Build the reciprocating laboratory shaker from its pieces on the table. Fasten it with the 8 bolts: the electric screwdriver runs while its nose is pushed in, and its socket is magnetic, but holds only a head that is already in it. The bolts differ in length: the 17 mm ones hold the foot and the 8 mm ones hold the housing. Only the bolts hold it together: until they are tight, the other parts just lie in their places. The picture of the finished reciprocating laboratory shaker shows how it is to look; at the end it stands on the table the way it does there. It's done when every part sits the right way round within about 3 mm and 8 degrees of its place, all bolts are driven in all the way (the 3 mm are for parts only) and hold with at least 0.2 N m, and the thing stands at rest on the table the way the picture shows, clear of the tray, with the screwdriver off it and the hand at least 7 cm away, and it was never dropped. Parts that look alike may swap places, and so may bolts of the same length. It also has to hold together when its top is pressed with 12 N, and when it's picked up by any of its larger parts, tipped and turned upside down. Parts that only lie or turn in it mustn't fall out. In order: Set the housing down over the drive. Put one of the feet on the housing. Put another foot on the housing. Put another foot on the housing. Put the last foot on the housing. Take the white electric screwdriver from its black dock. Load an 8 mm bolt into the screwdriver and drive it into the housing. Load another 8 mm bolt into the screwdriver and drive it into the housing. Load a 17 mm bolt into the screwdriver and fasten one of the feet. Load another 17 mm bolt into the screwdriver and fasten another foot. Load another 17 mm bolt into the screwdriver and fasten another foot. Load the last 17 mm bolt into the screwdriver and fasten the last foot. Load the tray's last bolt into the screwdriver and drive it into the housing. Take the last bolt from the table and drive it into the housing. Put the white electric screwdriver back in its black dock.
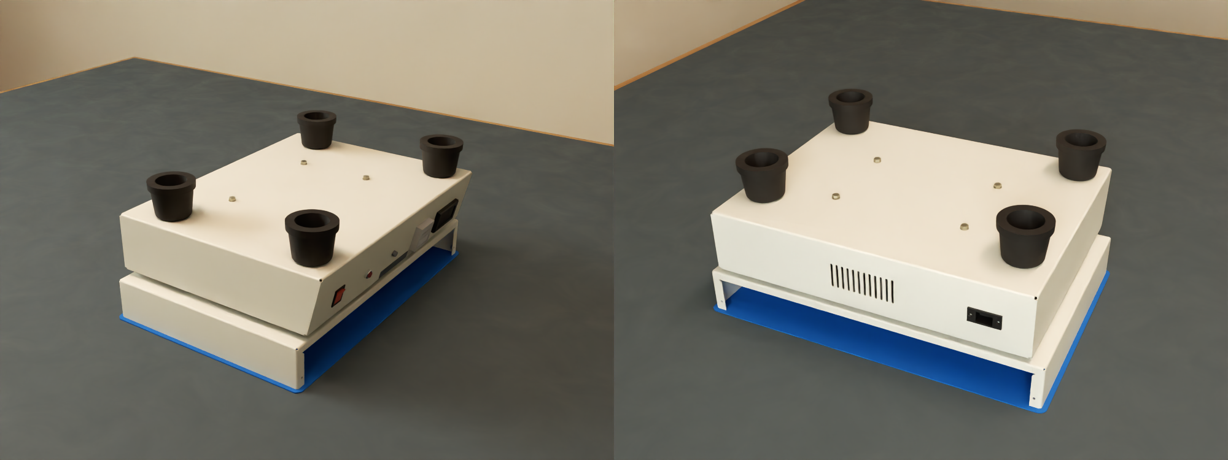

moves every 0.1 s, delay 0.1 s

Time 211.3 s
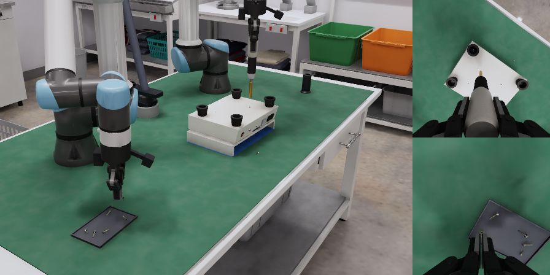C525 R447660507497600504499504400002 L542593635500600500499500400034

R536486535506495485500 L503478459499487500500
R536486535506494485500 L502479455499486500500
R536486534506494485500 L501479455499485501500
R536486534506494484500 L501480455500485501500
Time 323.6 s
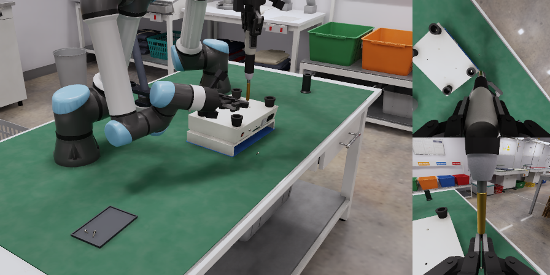C525 R533628588587526542544500410002 L535579589500600500534500406034

L499500501499455499500
L499500500500461499500
L500500500500482500500
L501501500500500501500
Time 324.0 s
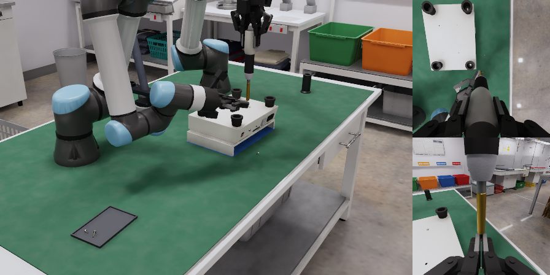C525 R533628588587526542544500410002 L535579589501600500581499441034

L500501500500505500500
L500501500500503500500
L500501500
hold
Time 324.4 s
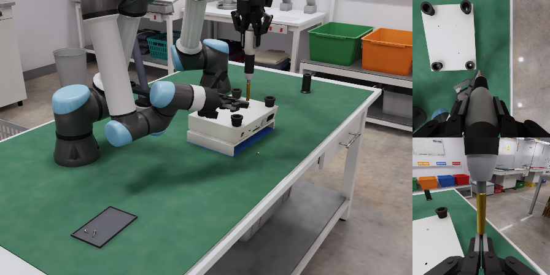C525 R533628588587526542544500410002 L535579589501600499578499438034

hold
hold
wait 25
R500500500500500499514
hold
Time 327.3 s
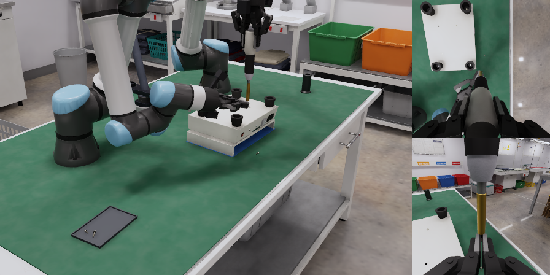C525 R533628588587526542544500410002 L535579589501600500578499438034

hold
hold
hold
hold
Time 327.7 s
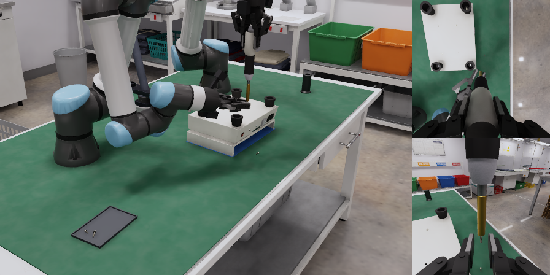C525 R533628588587525542544499410020 L535580589501600500578499438034

R498499499
R494498497
R490497493
R487496488498500501500 L500498500
R486496481496501501489 L501497501
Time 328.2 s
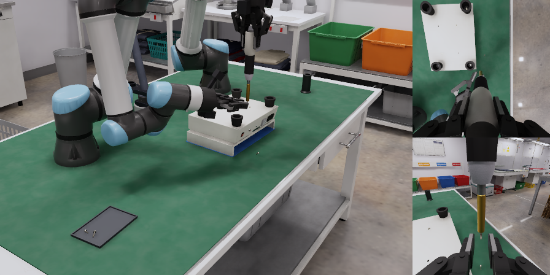C525 R530627586587525542544499410020 L535580589501600500578499438034

R488497472492503502500 L502496504
R491500464488505503500 L503497510
R495502457484506504500 L504500519
R497503452482506505500 L505504528
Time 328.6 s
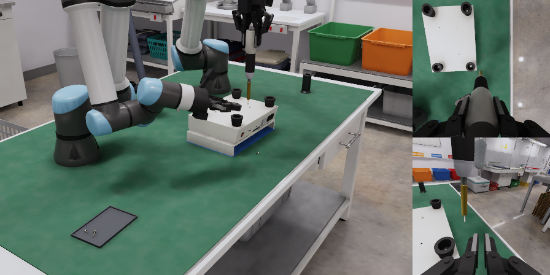C525 R525626574588531535540490409008 L536579591501600499578499437034

R495505450481506506500 L504505537500501500500
R492507450481506507500 L502506544
R489509451482505508500 L498505547
R487510451482504510500 L496503548
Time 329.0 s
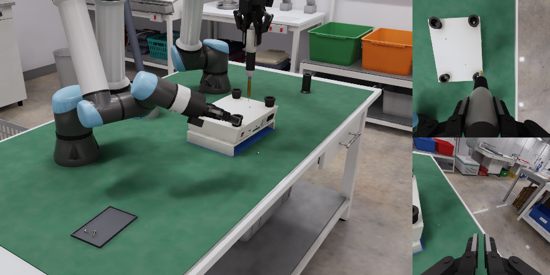C525 R523629553588545518535468412008 L537582606500600499577499437034

R484512452482503511500 L495501549
R480513454482502511500 L494500550
R476513454483502512500 L494502551
R473513456484501513500 L494503551
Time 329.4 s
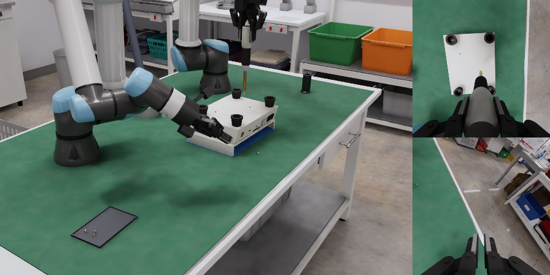C525 R516634532581559502538451422008 L535584628501600499577499437034

R470513458485499515500 L495503551
R467513460486498516500 L495503550
R465512463487497516500 L495504547
R464511465488496516500 L496506541501501500500
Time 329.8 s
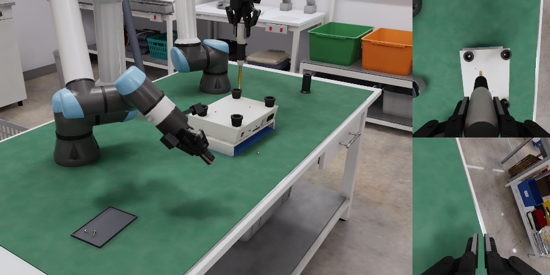C525 R503640514568573490550444435008 L533586651500600499577499437034

R463511468489495517500 L498508530
R460511471490495518500 L500508519
R456510473491494518500 L501506509
R455510476493492518500 L500503502
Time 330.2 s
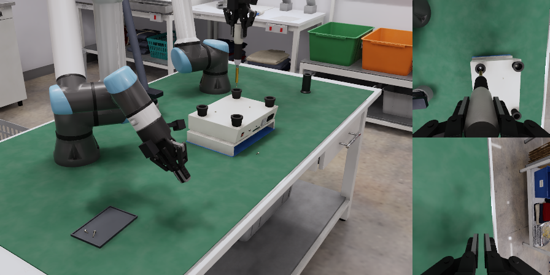C525 R486645500551584482568448449008 L531590665500600499577499436034

R454511479495491519500 L500502500
R453511481496491519500
R452510484497491518500
R450511488499489518500
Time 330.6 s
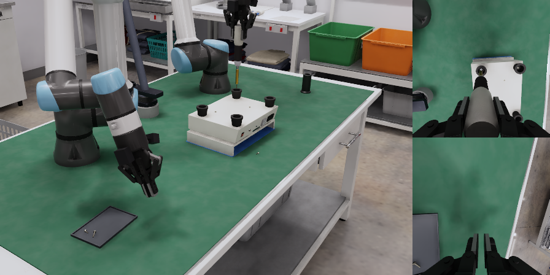C525 R466650490531593480586464463008 L532591665500600499577499436034

R449512490500489518500
R452512492501489517500
R458511494502490515500
R467508495502492513500
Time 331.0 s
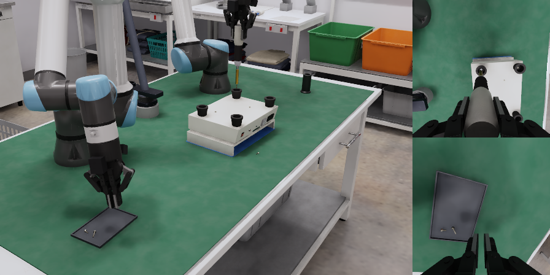C525 R445655486511598483597486480008 L532591665500600499577499436034

R477506497502494509500
R486504498501497506500
hold
R499500500500500501500
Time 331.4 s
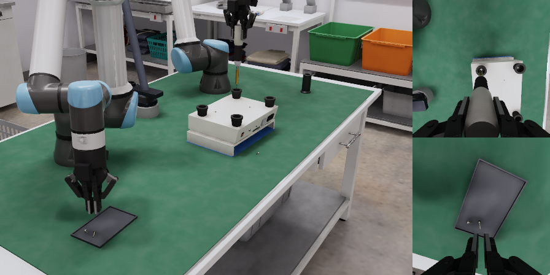C525 R434658485499599487599499489008 L532591665500600499577499436034

hold
hold
hold
hold
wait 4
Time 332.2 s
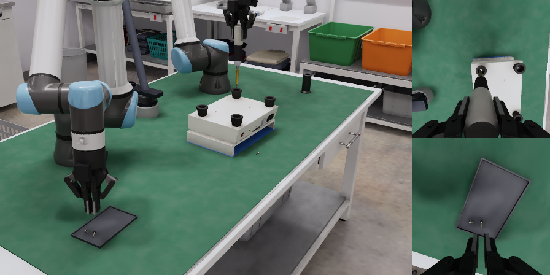C525 R434658485498599487599500489008 L532591665500600499577499436034

hold
hold
hold
hold
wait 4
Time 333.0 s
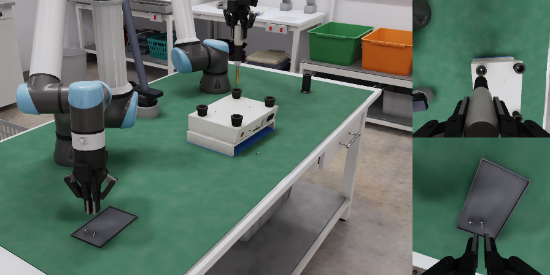C525 R434658485498599487599500489008 L532591665500600499577499436034

hold
hold
hold
hold
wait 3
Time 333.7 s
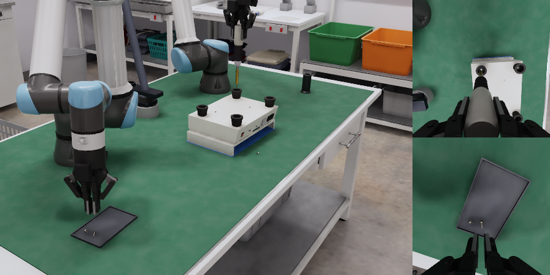C525 R434658485498599487599500489008 L532591665500600499577499436034

hold
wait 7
R500501499
R500505498 L500502499
R500511497 L500506498
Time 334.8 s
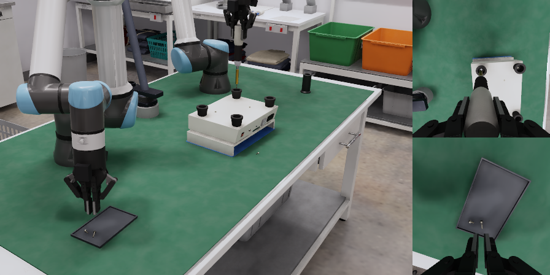C525 R434658484498599487599500489008 L532591665500600499577499436034

R500518495 L500510498
R500522492500499500500 L500511499
R499522492 L500510500
R499519493 L500506500
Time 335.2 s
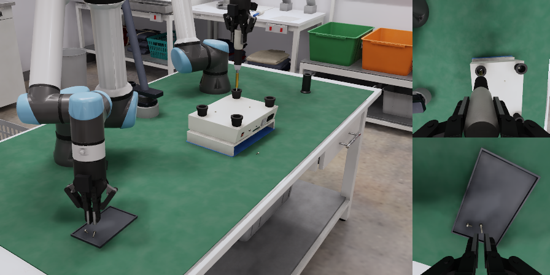C525 R434665482498599487599500489008 L532595664500600500577499436034

R499514495 L500503500
R500509498
R500505499
R500504499
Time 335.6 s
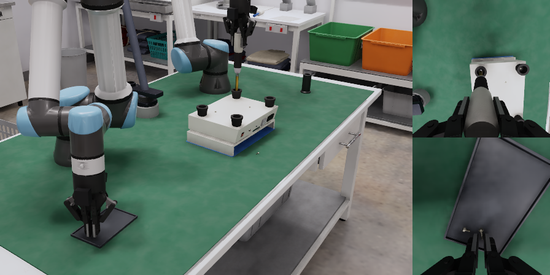C525 R433671480498599487599500490008 L532597664500600499577499436034

hold
hold
hold
hold
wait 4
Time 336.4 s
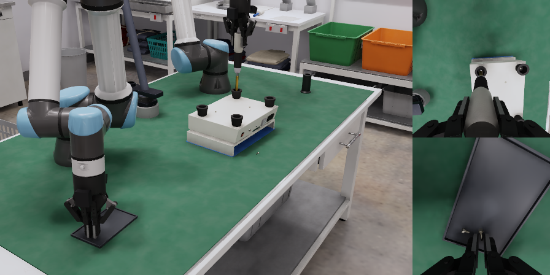C525 R433672480499599487599500490008 L532597664500600499577499436034

hold
hold
R500502500499500500495
hold
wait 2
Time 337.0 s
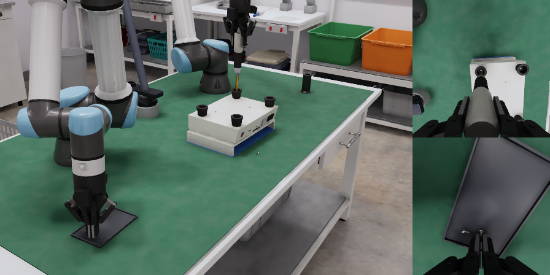C525 R433672480499599486599500490001 L532597664500600499577499436034

L500500500
L500502500
L500504499
hold
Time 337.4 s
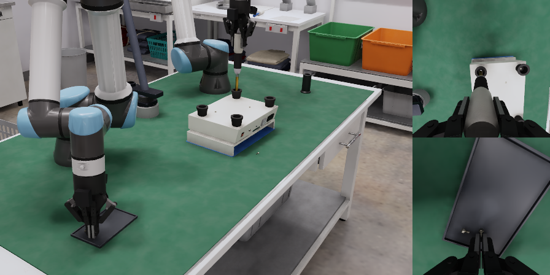C525 R433672480499599486599500490002 L532598664500600499577499436034

hold
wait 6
L501499500
L501500500
hold
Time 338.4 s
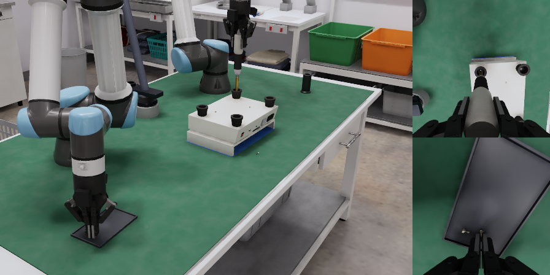C525 R433672480499599486599500490002 L532599664500600499577499436034

L500501499
L500502499
L500503500
L500503500
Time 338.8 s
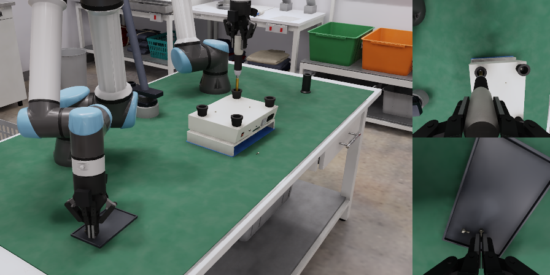C525 R433672480499599486599500490002 L532600664500600500577499436034

hold
hold
hold
hold
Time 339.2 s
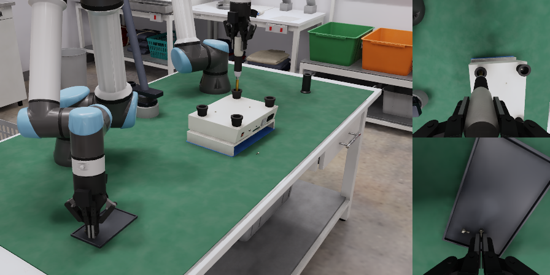C525 R433672480499599486599500490002 L532601664500600499577499436034

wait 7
L500497501
hold
hold
hold
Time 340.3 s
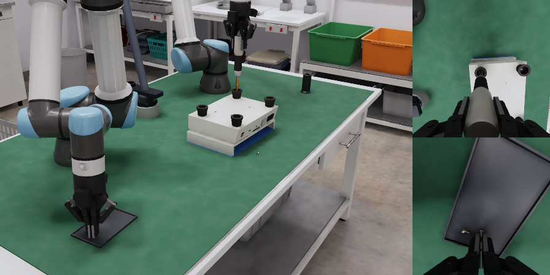C525 R433672480499599486599500490002 L532600664500600499577499436034

L500501500
L500503500
hold
hold
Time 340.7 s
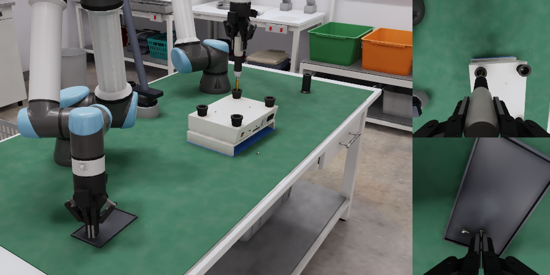C525 R433672480499599486599500490002 L532601664500600499577499436034

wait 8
L500502500
L500504500
L500505500
L500505500
L500505499
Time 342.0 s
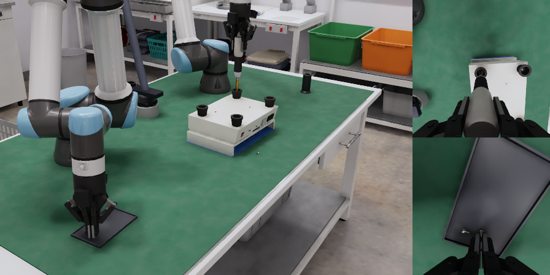C525 R433672480499599486599500490002 L532601664500600499577499436034

hold
L499505500
hold
L499506501
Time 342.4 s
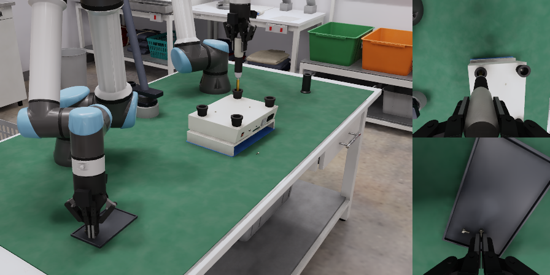C525 R433672480499599486599500490002 L532602664502600499577498436034

L499506501501500500500
hold
hold
hold
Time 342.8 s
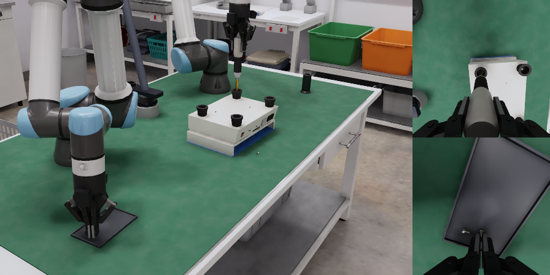C525 R433672480499599486599500490002 L532602664501600499577499436034

L500506500500500500500
hold
L499506501
hold
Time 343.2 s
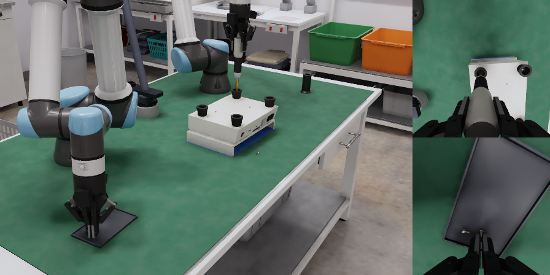C525 R433672480499599486599500490002 L532602664501600499577499436034

hold
hold
L500506500
hold
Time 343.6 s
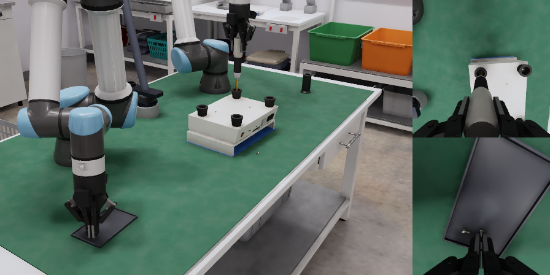C525 R433672480499599486599500490002 L531602664501600499577499436034

hold
L499507501
hold
L500506501
